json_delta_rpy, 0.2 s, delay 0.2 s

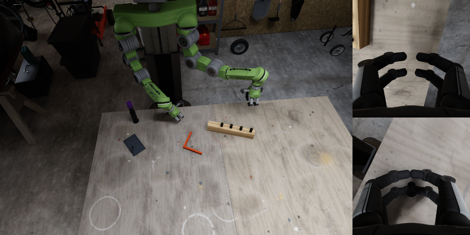R 390 101 22, -21 35 -91, 86 50 0, 0, tips 18 -8 131, 18 5 131, -18 12 131, -18 -12 131. L 402 592 138, -1 0 -100, -100 -1 1, 16, tips 18 16 131, 18 -16 131, -18 -16 131, -18 16 131. Base. Camera 1315 122 1286, -59 -3 -81, 4 100 -7

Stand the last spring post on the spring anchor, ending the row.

{"right": {"position": {"x": 0.6, "y": -1.0, "z": 3.1}, "rotation": {"roll": 8.4, "pitch": 4.6, "yaw": 0.4}}}
